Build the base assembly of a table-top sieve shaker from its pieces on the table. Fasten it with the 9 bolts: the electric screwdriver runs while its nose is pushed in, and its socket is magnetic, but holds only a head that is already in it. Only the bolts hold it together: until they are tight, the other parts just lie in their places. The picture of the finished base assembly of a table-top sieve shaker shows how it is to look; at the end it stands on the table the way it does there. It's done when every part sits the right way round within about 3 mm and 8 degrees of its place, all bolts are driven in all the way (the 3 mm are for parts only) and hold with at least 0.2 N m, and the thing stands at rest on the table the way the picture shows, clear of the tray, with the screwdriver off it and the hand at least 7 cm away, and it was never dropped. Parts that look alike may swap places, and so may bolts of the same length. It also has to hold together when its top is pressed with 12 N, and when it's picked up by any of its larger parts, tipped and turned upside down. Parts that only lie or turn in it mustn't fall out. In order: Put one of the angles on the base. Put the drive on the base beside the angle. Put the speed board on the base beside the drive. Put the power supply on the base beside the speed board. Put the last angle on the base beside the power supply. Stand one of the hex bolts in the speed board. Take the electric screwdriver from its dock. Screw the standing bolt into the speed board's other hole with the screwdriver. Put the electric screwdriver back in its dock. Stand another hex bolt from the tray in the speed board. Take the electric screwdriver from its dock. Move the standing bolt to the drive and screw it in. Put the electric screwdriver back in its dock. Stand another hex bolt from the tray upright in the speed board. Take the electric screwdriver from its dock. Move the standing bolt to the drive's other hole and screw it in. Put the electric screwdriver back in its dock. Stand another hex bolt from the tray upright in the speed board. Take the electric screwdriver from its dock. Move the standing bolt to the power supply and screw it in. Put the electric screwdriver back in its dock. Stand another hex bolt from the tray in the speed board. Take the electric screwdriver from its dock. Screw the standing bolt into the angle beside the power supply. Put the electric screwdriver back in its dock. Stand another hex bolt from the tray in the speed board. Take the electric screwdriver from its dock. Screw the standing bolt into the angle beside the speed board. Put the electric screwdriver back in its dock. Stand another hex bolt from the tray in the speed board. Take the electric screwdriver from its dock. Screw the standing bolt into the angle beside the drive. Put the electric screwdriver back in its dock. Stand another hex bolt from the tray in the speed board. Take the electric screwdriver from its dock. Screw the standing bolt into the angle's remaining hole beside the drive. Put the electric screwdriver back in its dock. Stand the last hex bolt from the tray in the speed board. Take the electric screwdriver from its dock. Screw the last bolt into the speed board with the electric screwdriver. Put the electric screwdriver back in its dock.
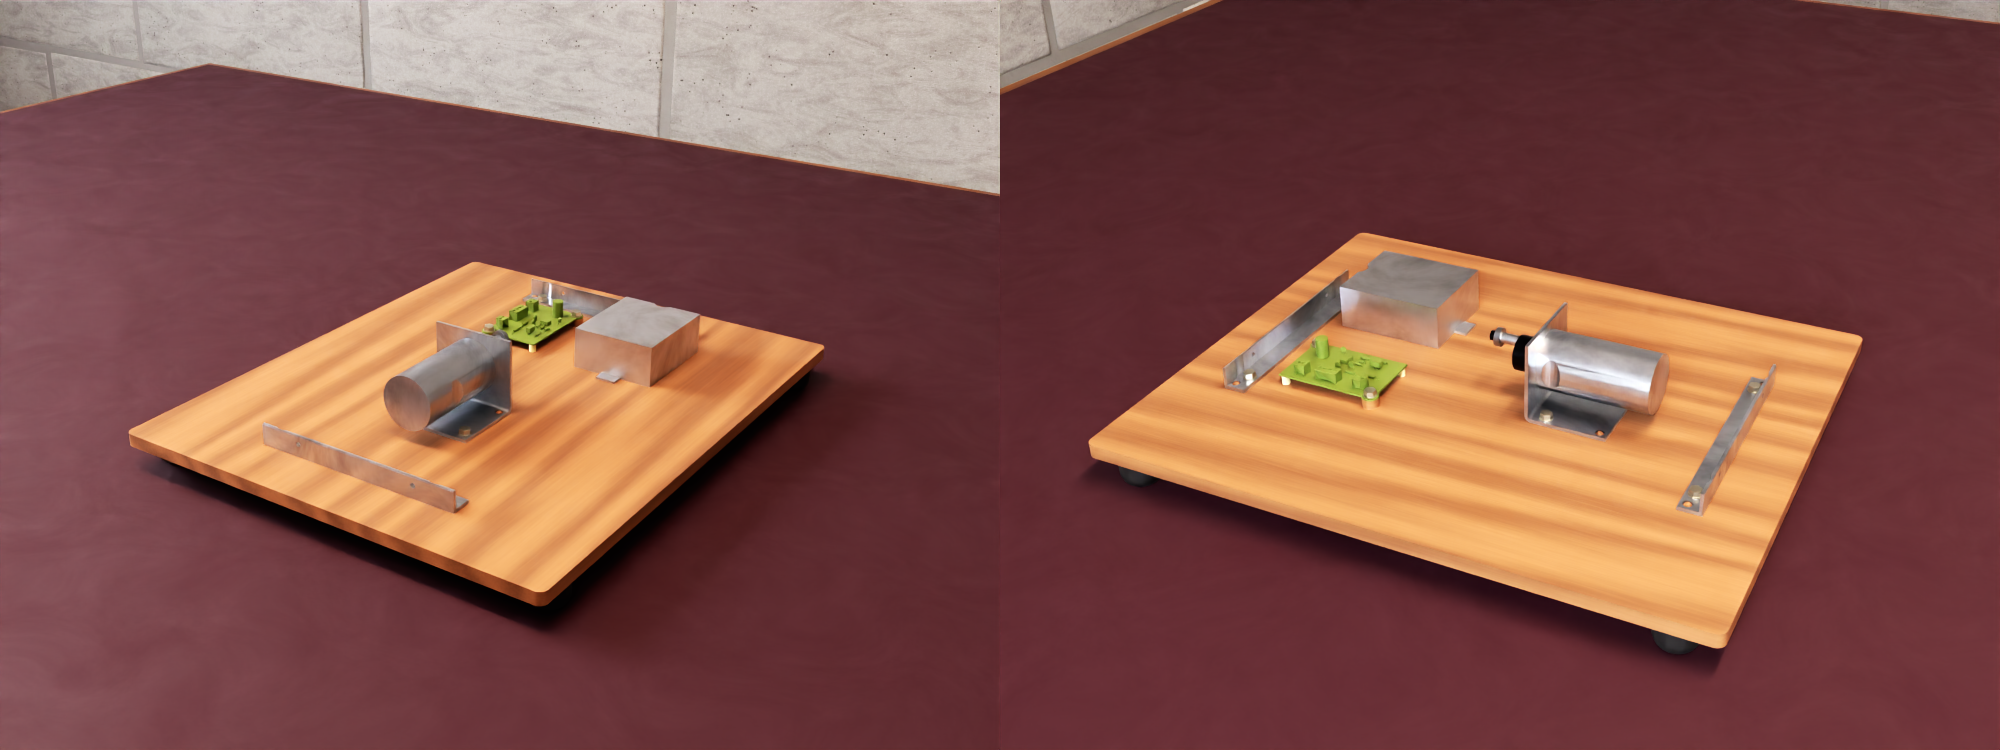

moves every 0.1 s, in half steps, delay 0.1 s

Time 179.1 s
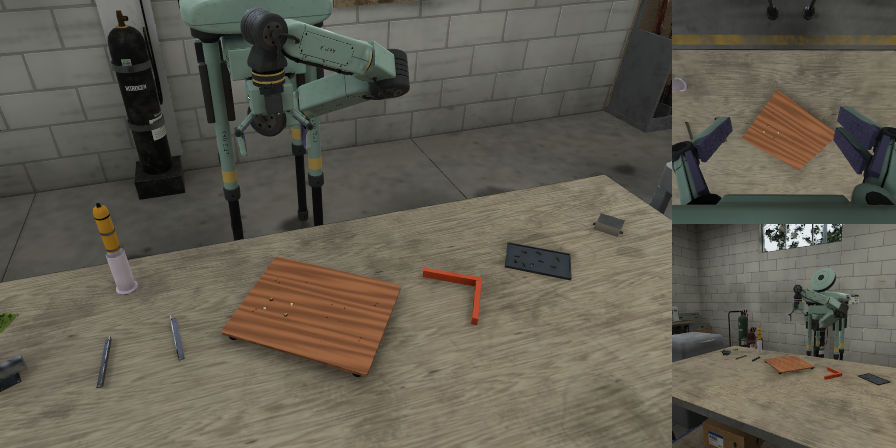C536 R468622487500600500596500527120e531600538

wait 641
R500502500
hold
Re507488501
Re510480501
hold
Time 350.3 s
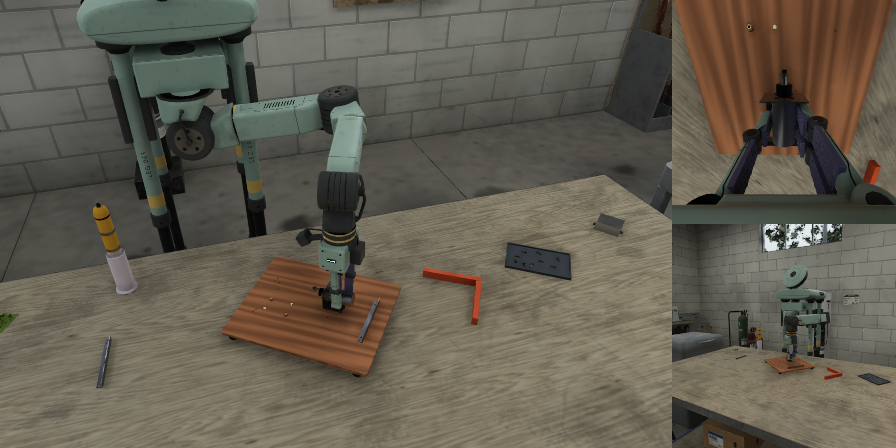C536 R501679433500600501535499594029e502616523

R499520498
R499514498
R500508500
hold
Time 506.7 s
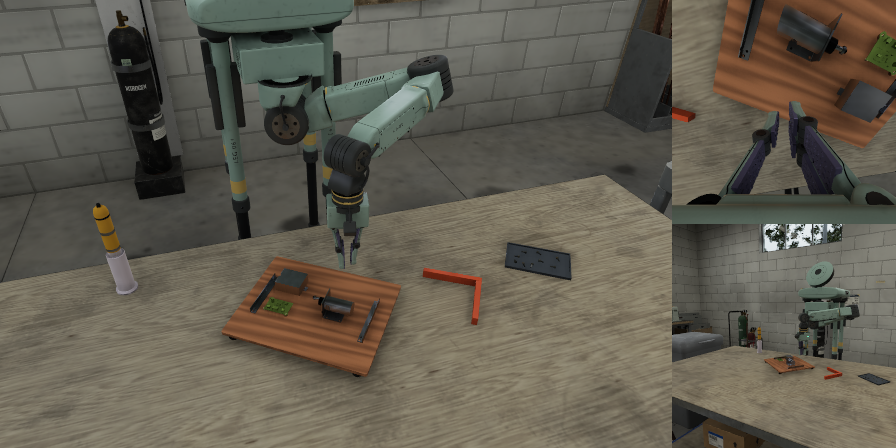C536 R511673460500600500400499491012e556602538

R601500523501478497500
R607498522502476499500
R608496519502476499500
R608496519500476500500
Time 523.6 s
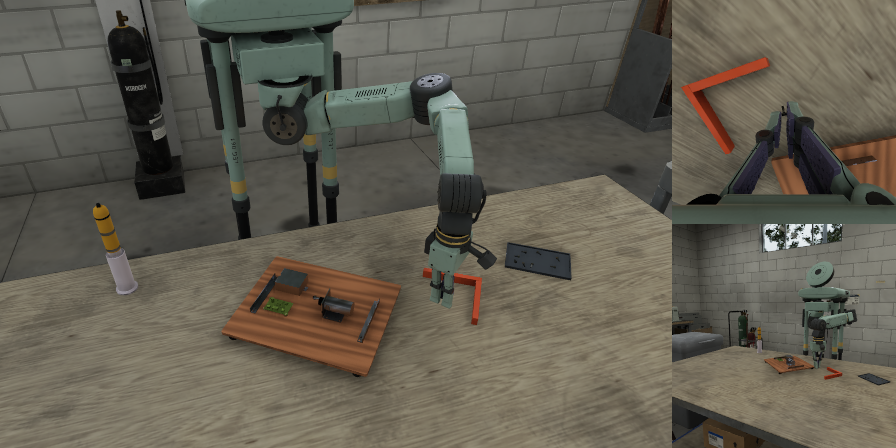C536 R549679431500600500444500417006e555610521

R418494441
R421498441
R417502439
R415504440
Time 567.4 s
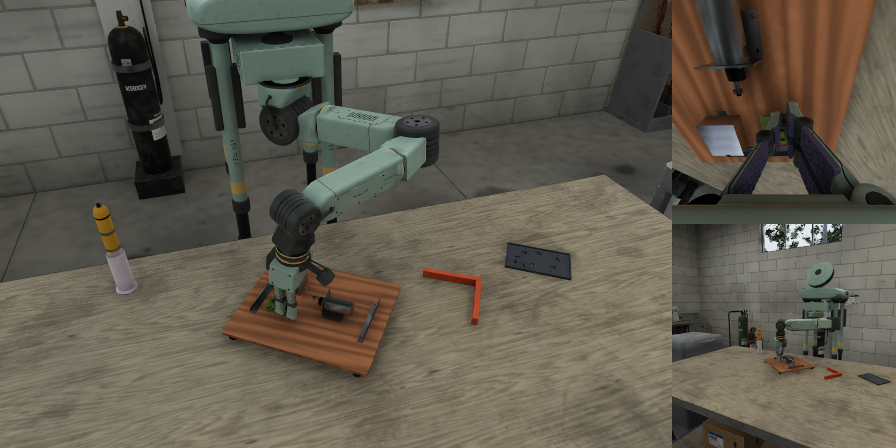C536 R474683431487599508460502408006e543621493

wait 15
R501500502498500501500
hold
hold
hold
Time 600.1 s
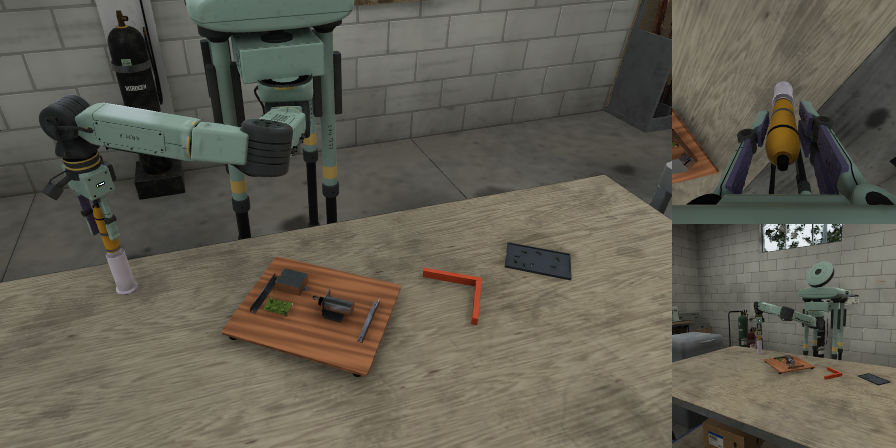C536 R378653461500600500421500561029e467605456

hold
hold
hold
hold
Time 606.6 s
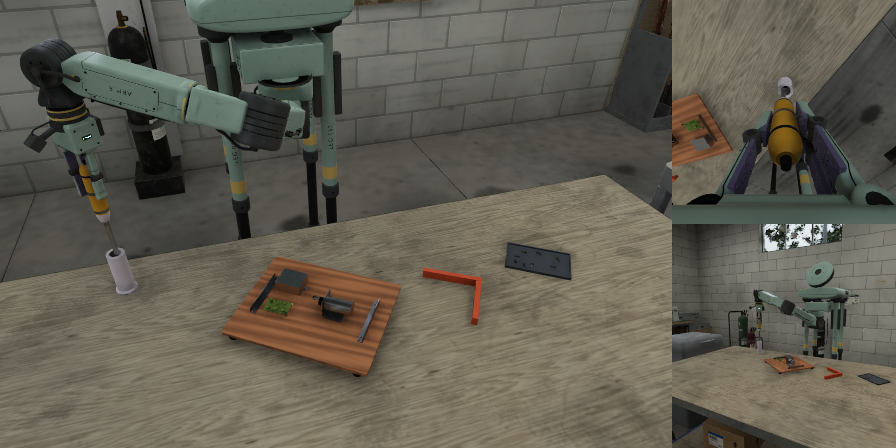C536 R382626460500600500421500561029e469593461

R585496479
R595506476e586522502
R598510474e594508516
R601512475e597494530
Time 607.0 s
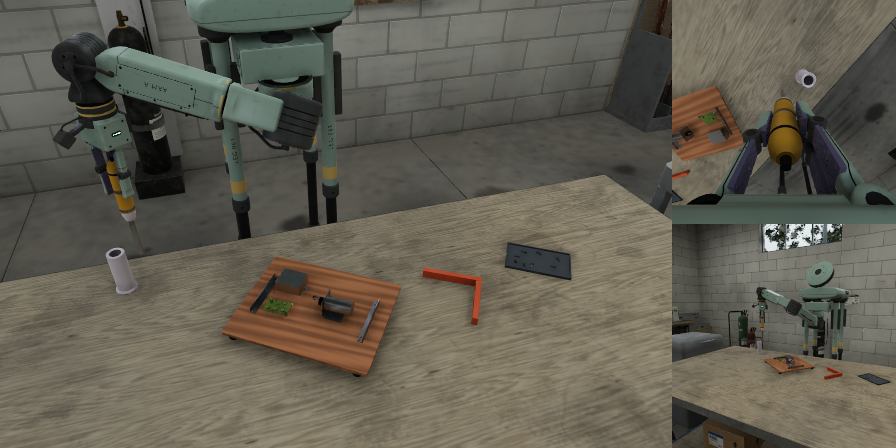C536 R400625455499600500421499561029e488595462

R602512477
R604512476
R607512474e592496544
R604510473
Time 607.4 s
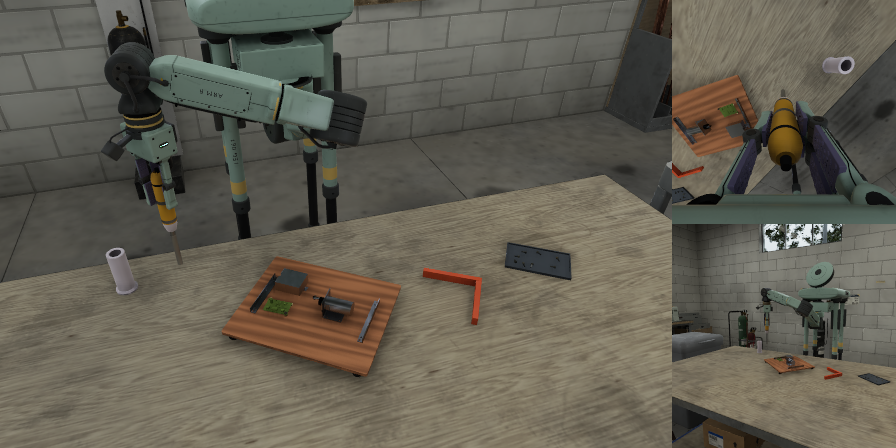C536 R423628449499600500421499561029e509596470

R601508475499500498500
R598508474e570504550
R601508475e566490559
R603506479
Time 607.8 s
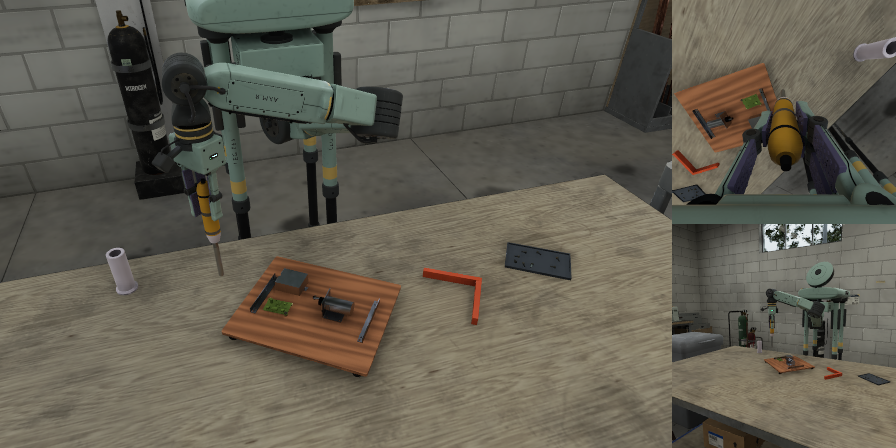C536 R448631442500600500421500561029e525597480

R602506477e555512549
R592518476e546498552
R579530478
R560536484e527514528
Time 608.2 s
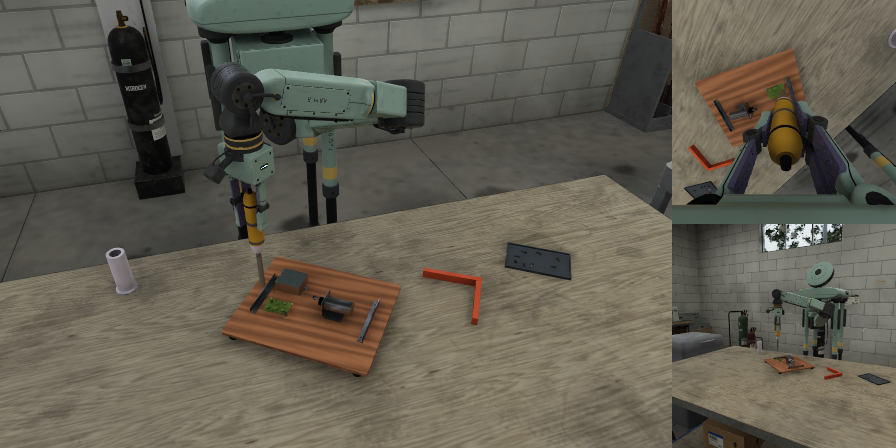C536 R466634438500600500421500561029e536598491

R543538487
R525530491
R511520496
R504510500
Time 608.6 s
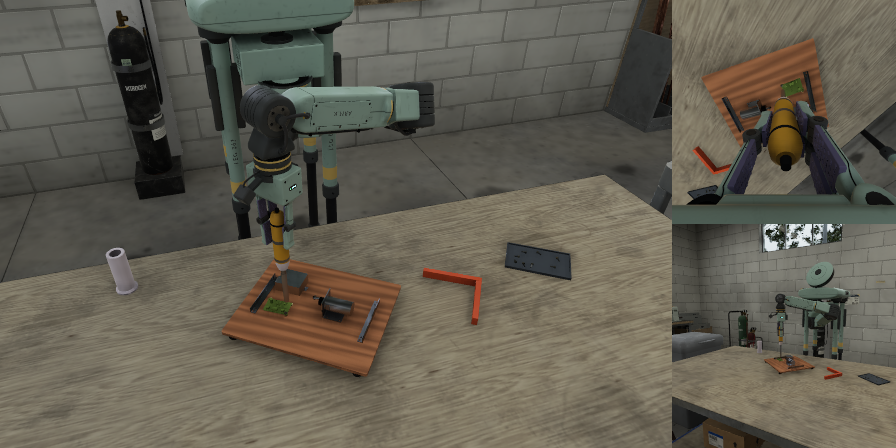C536 R474642435500600500421500561029e539602493

R500502500
hold
hold
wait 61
R498500497
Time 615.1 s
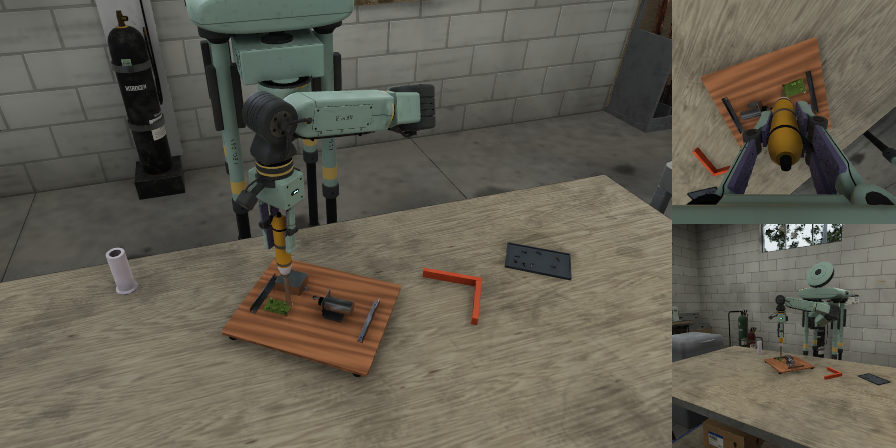C536 R474642435500600500421500561029e539602493

R497502490503500501500
R495504487504500502500
R495506487
R495506491
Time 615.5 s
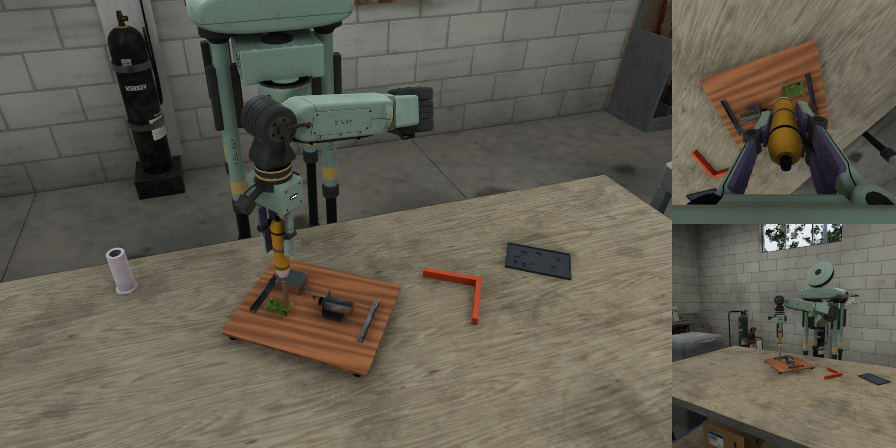C536 R473644432499600502421498561029e538603491

R498506497
R500504500
hold
hold
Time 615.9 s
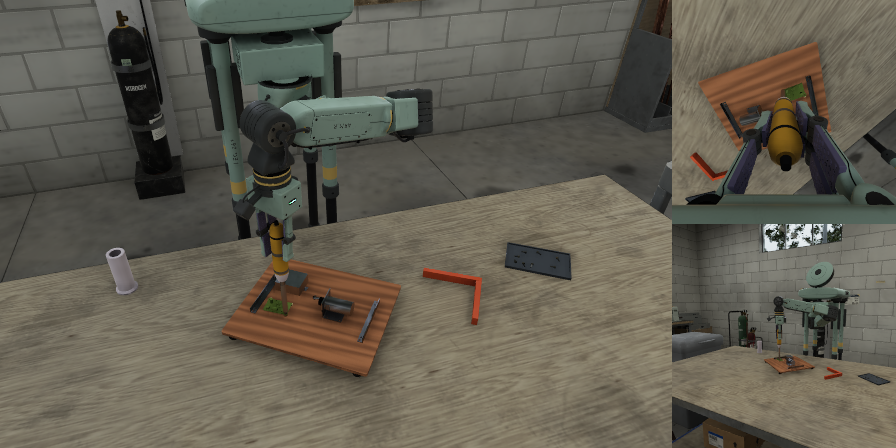C536 R473645432499600502421498561029e538604491

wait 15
R497500499
R497500499501500497500
R497500499
hold
hold
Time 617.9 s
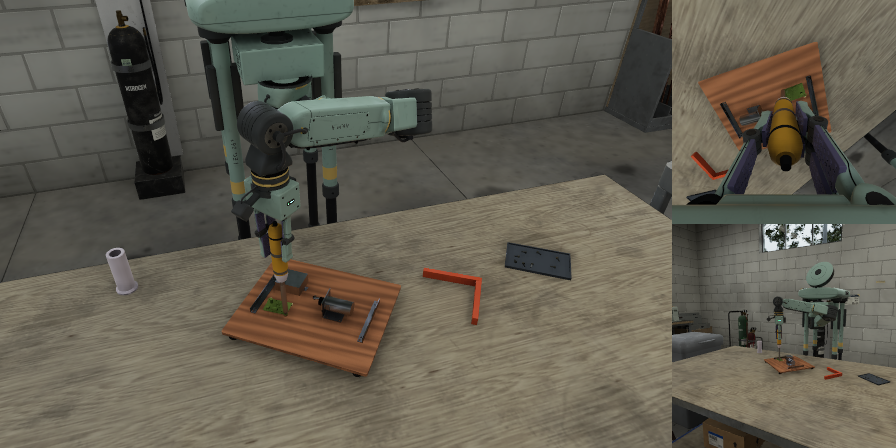C536 R472645432500600502421499561029e537603490

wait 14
R502498499
R503498498501500502500
hold
hold
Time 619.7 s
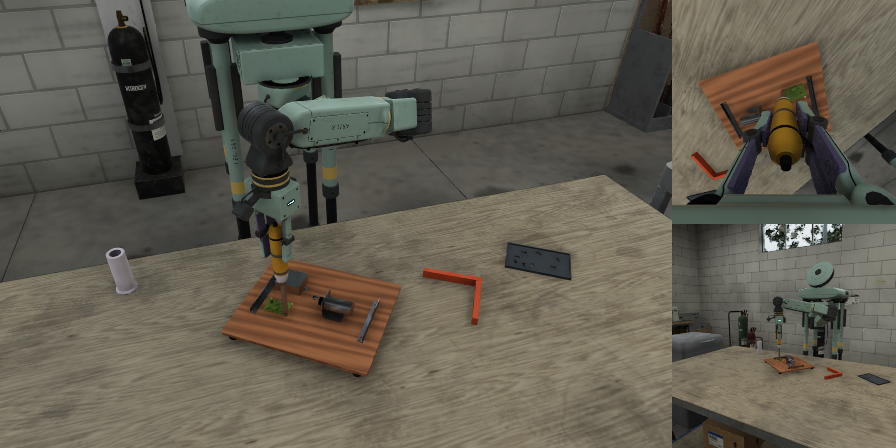C536 R473645431499600503421498561029e537604490

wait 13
R500500500
R500502500
R500504500
R500504500
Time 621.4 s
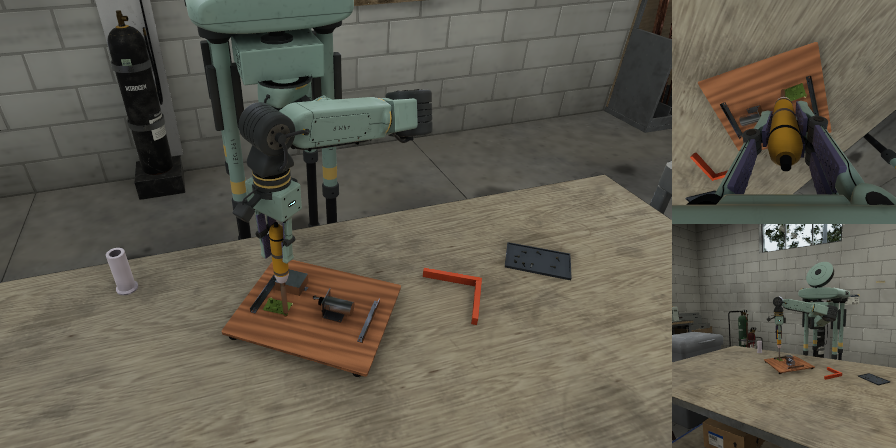C536 R473646431499600503421498561029e537604490

R500502500
hold
hold
R499500503
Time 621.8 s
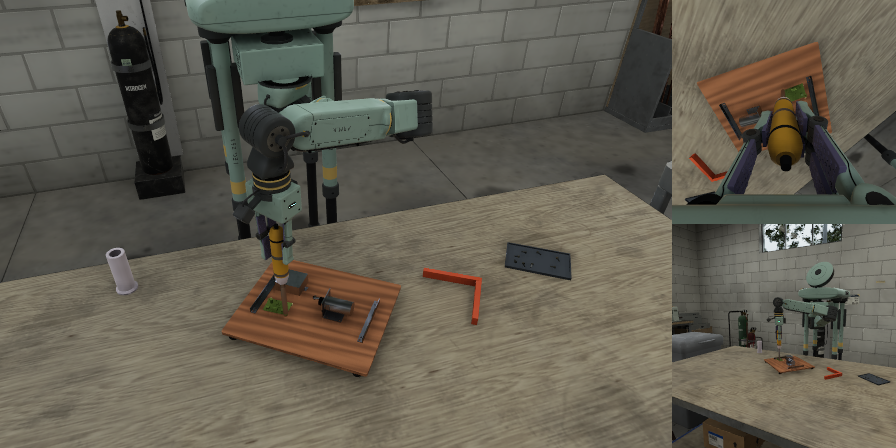C536 R473646431499600502421498561029e538604490

R498500505
R498500505
hold
R499502503
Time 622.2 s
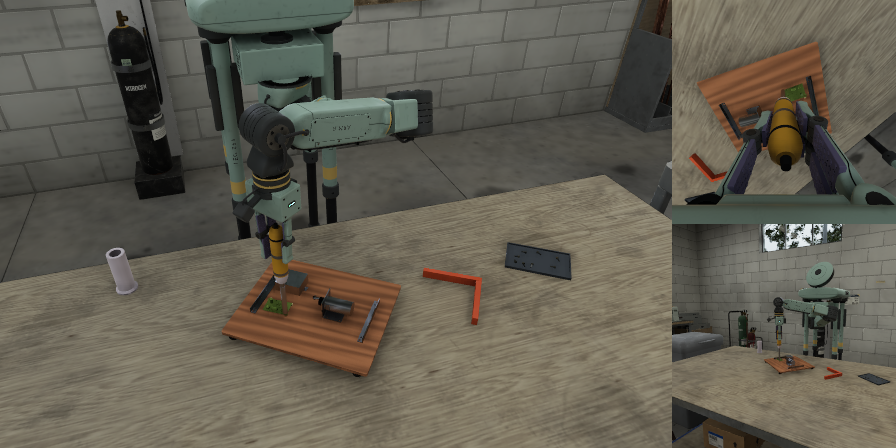C536 R472646432499600502421498561029e538604491

hold
hold
hold
hold
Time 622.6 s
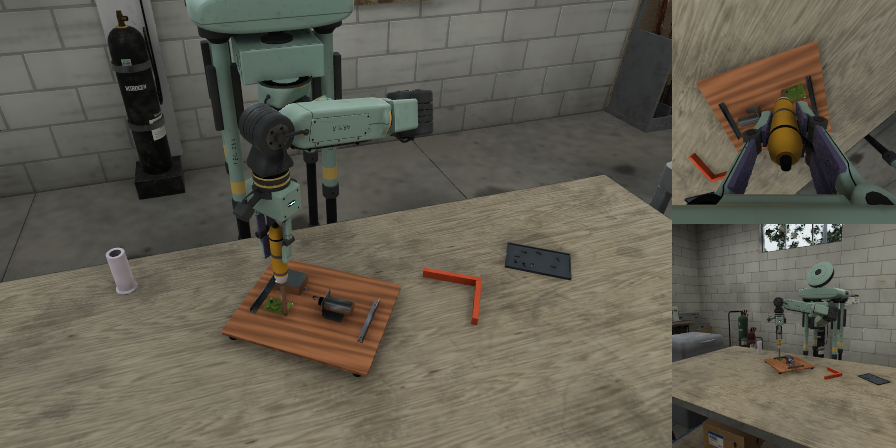C536 R472646432499600502421499561029e538604491

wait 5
R500500500
R500498500
R500496500
R499492503
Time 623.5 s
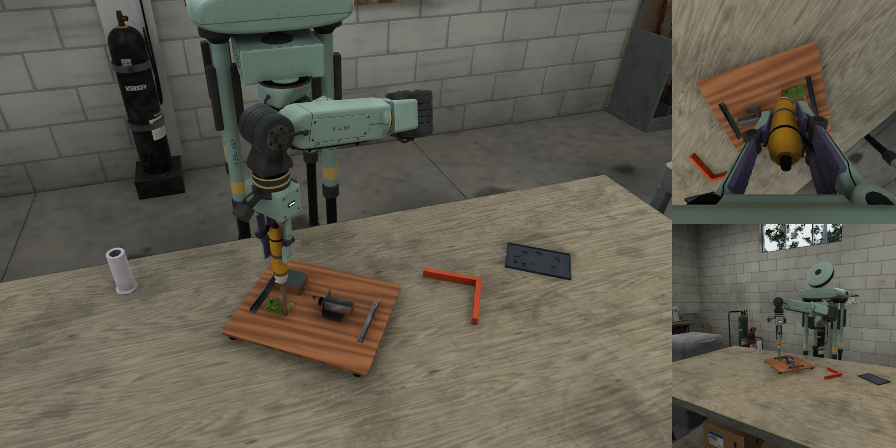C536 R472646432499600502421498561029e538604491

R499486503
R498486501
R500488500500502500500
R503492501500512500500
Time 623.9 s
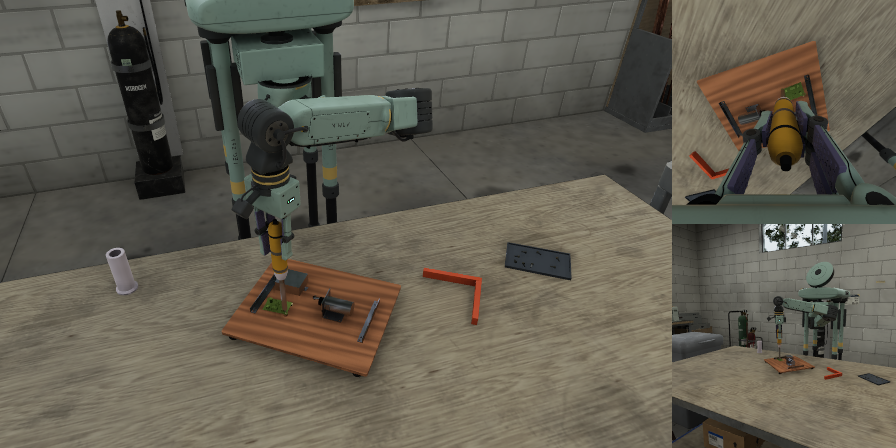C536 R472644433500600503421498561029e537603490

R506496503500524500500
R507496505498536501500e505486513
R510496506498542501500e505480518
R508494507500538500500
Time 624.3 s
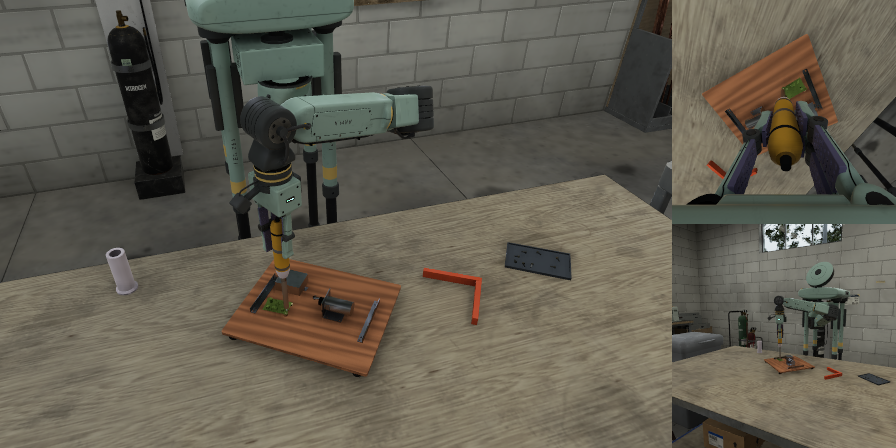C536 R474643433500600502438498579029e538601493

R506496503500528500500
R504498500500516500500
hold
hold
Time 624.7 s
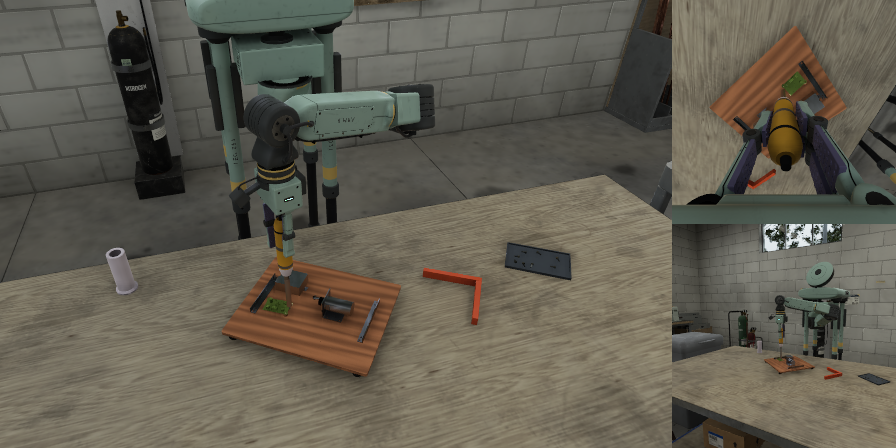C536 R475643434500600502450498586029e539602493

hold
hold
hold
hold
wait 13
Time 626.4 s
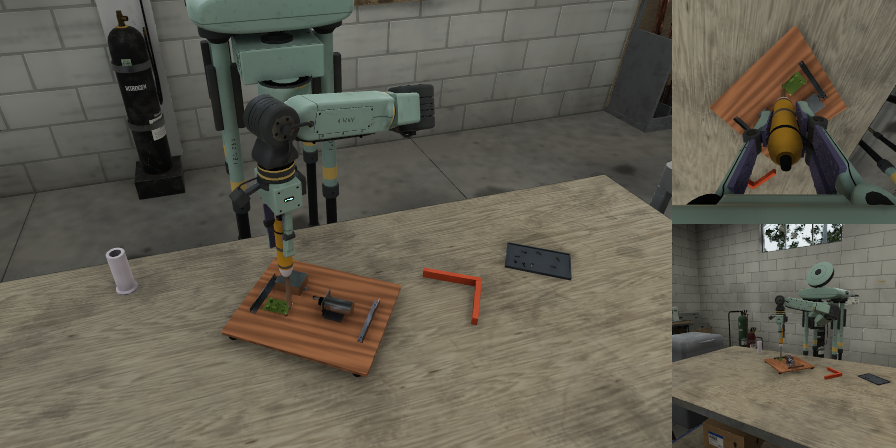C536 R475643434500600502450498586029e539602493

hold
hold
hold
hold
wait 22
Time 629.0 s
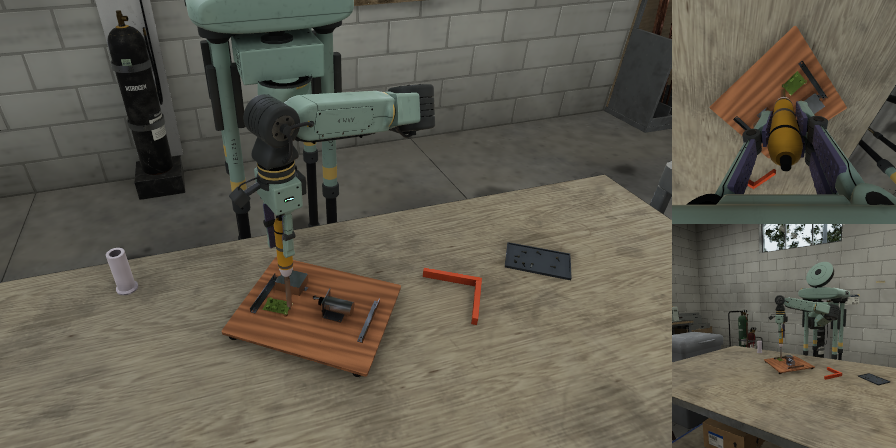C536 R475643434500600502450498586029e539602493

hold
hold
hold
hold
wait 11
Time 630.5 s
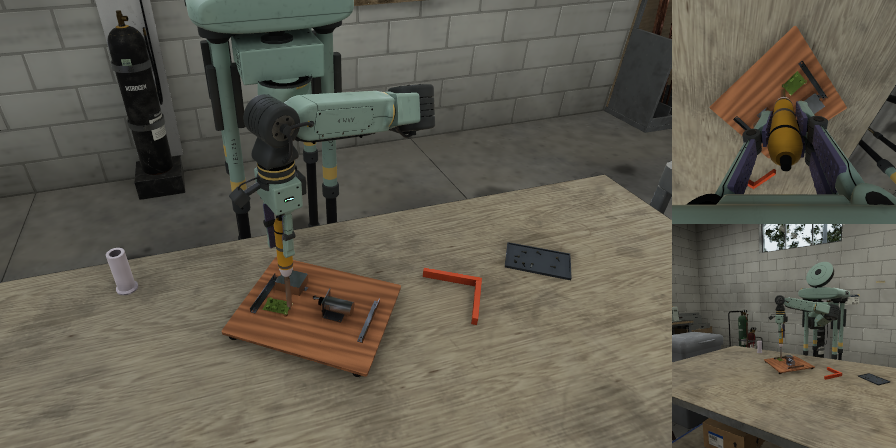C536 R475643434500600502450498586029e539602493

hold
hold
hold
hold
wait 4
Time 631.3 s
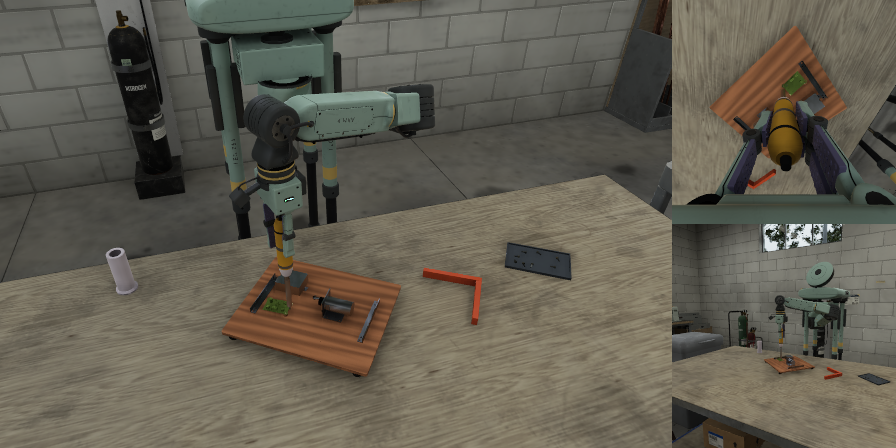C536 R475643434500600502450498586029e539602493

hold
hold
hold
hold
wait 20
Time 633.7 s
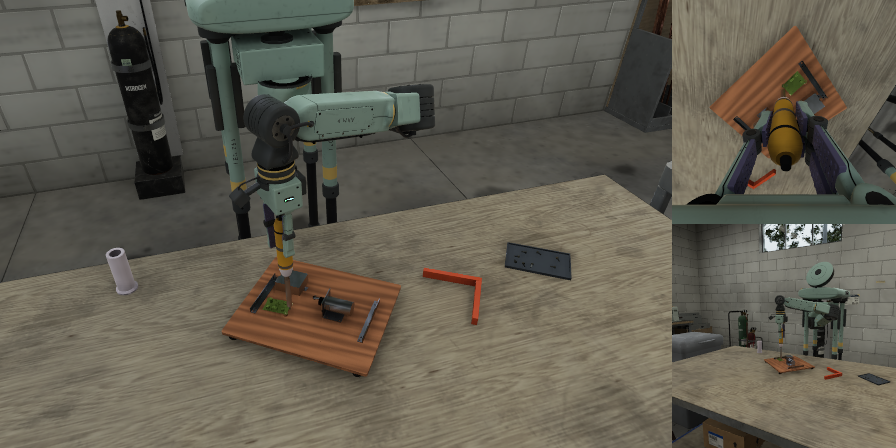C536 R475643434500600502450498586029e539602493

hold
hold
hold
hold
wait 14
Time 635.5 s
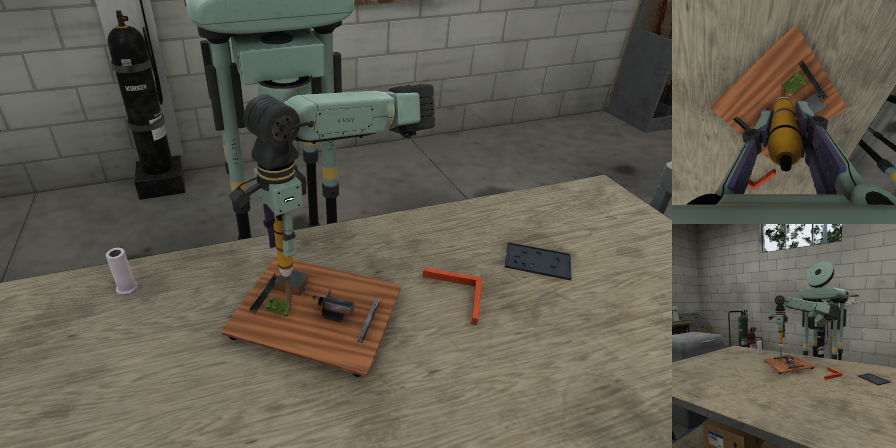C536 R475643434500600502450498586029e539602493

hold
hold
hold
hold
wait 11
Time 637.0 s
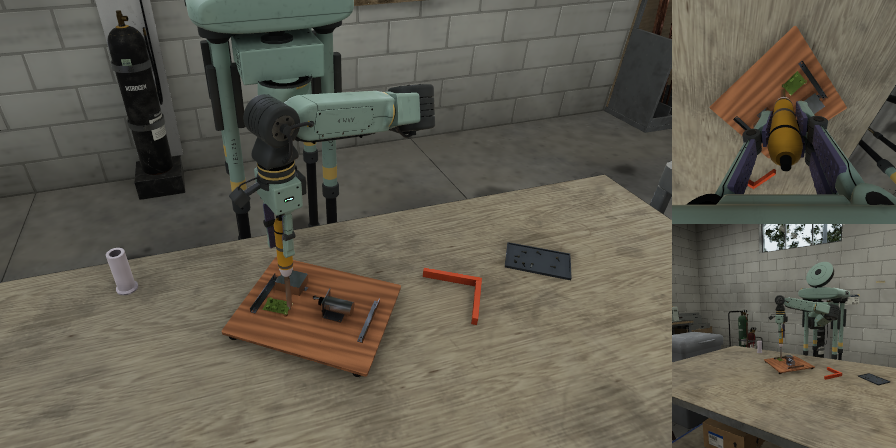C536 R475643434500600502450498586029e539602493

hold
hold
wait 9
R498494501
R498488501500498500500
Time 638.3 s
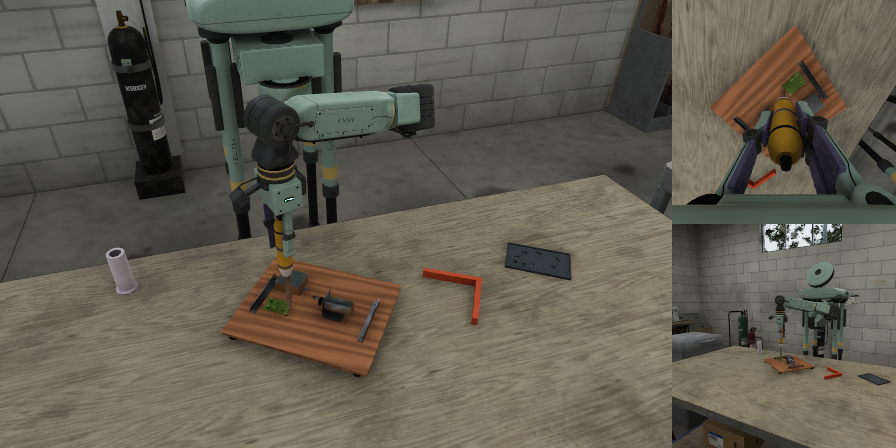C536 R475643434500600502450498586029e539602493

R496478505500494500500
R489470509500488500500
R476466518500476500500
R463472528500468500500
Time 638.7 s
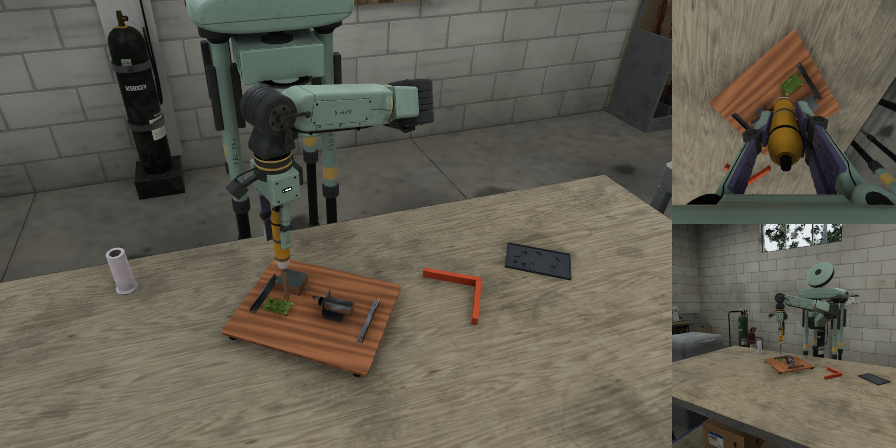C536 R472637436500600502441498581029e537598493

R454490537500466500500
R454510537500468500500
R464528530500478500500
R474534519501488502500
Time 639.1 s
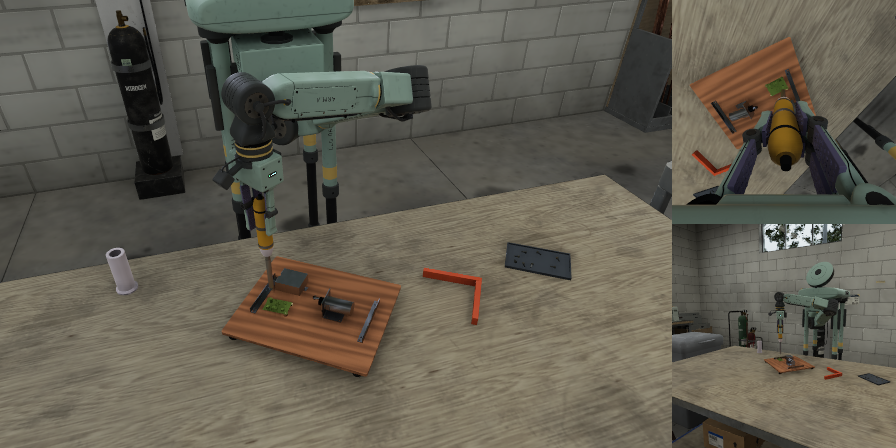C536 R463640444500600502424499565029e536594494

R487528510501494502500
R496518505
R499508503
hold
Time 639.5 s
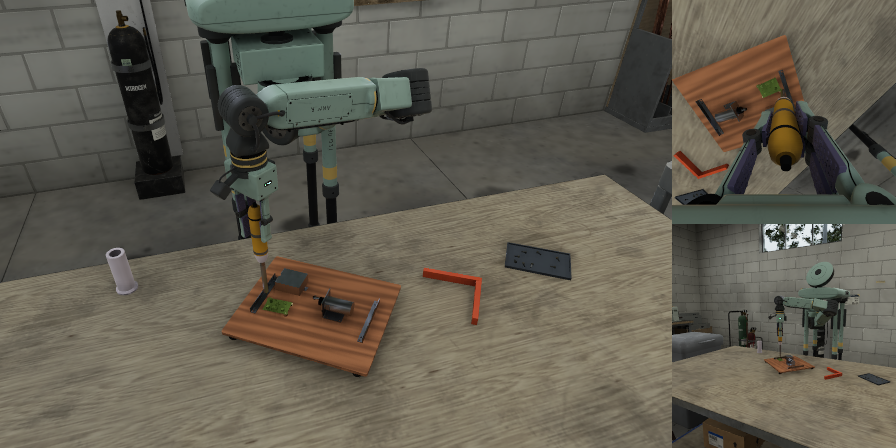C536 R461644445499600502423498563029e536595493

hold
hold
hold
hold
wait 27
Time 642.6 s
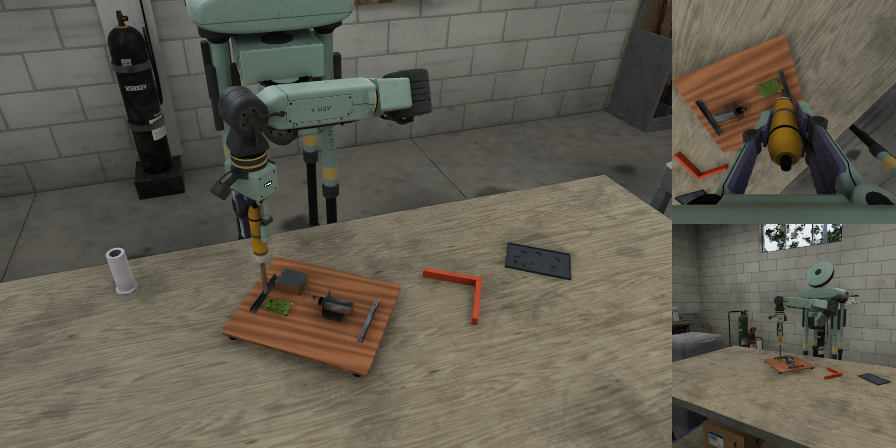C536 R461644445499600502423498564029e536595493

hold
hold
hold
hold
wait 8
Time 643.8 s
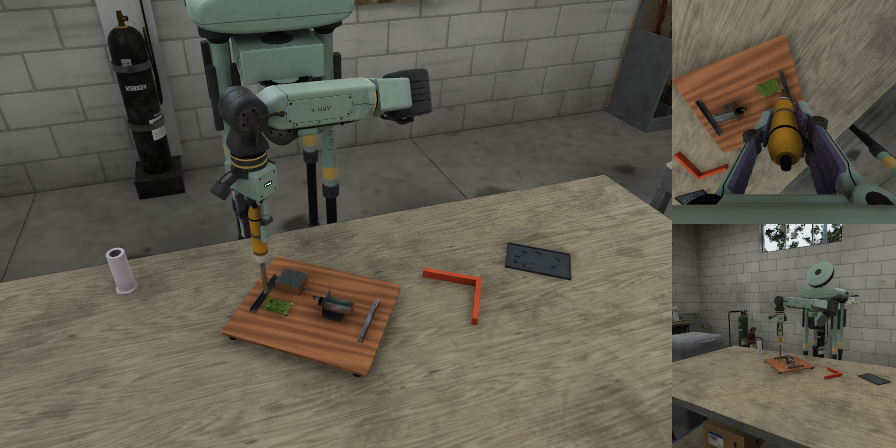C536 R461644445499600502423498564029e536595493

hold
hold
hold
hold
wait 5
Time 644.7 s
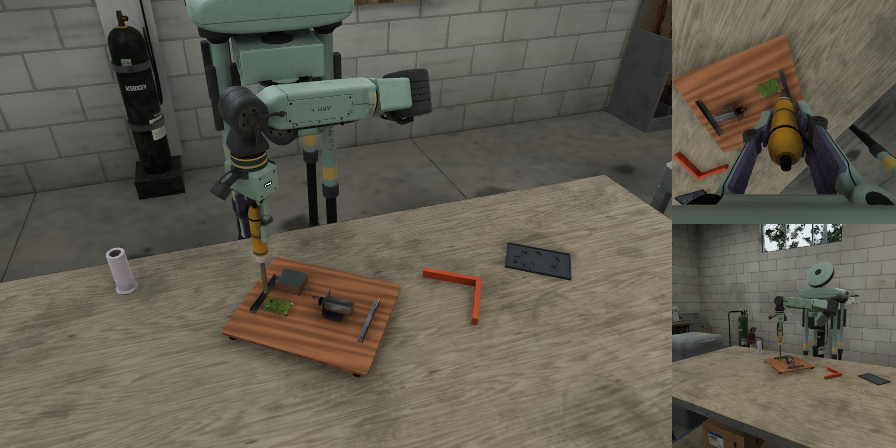C536 R461644445499600502423498564029e536595493

hold
hold
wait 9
R503500498
R506502494
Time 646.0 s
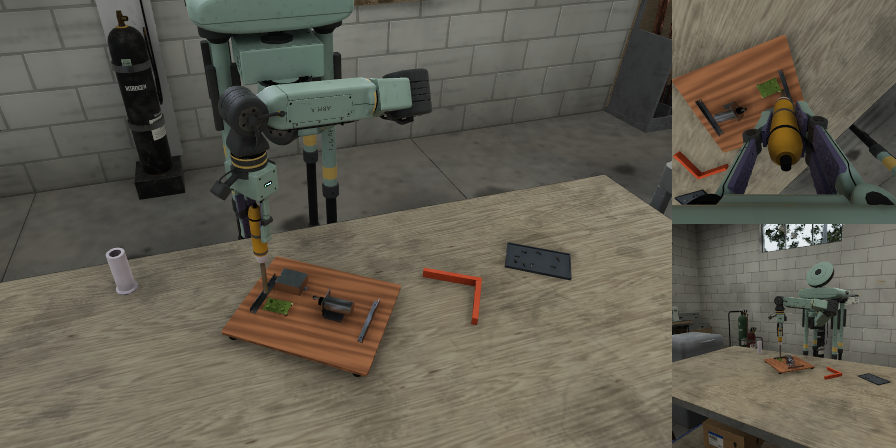C536 R462644445499600502423498564029e536595493

R507502492
R505502493
R502502496
hold
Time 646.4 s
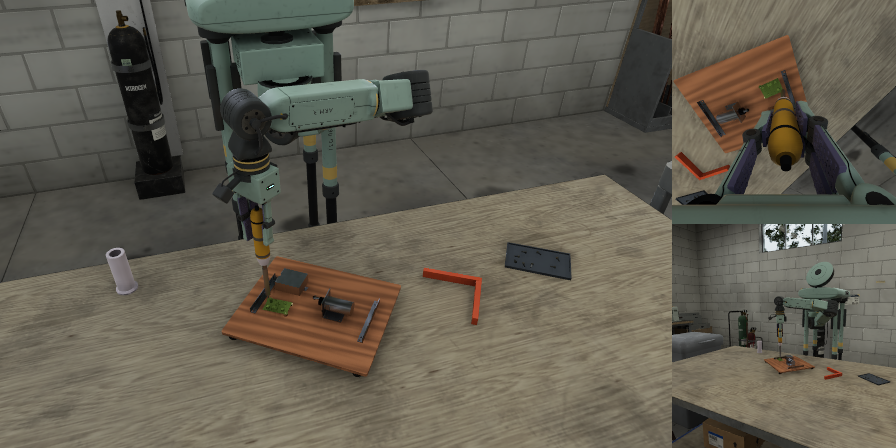C536 R463645443499600502423498564029e537596493

hold
hold
hold
hold
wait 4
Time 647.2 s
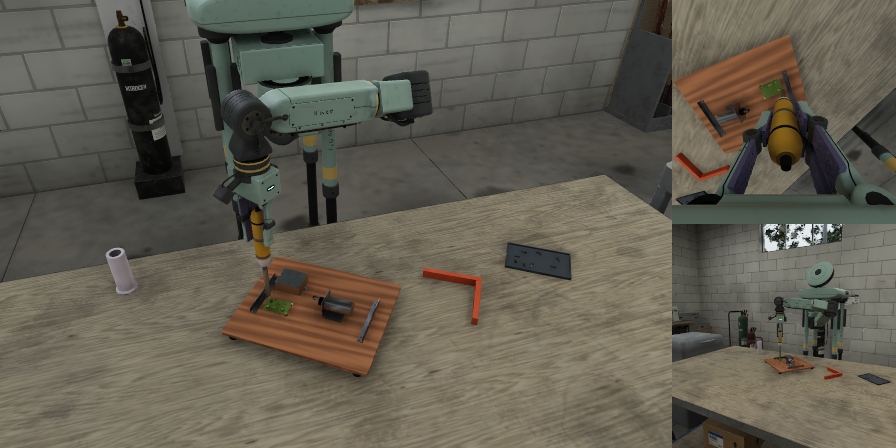C536 R463645443499600502423498564029e537596493

hold
hold
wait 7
R501498502
R503498501501500502500
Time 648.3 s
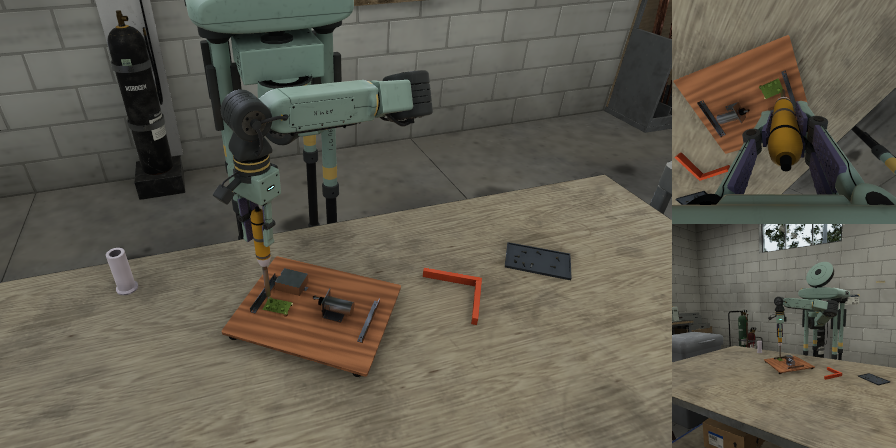C536 R463645443499600502423498564029e537596493

R504498500
hold
hold
hold
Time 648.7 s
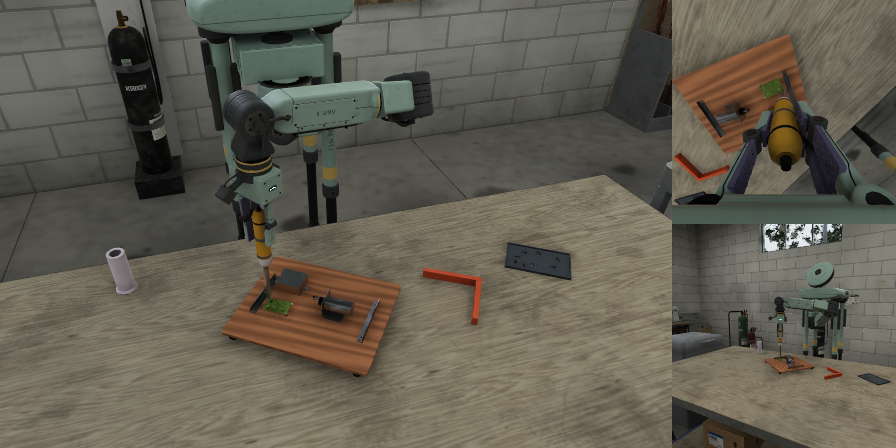C536 R463645443498600502423497564029e537596494

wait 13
R500500500
R502502499
R500502500
hold
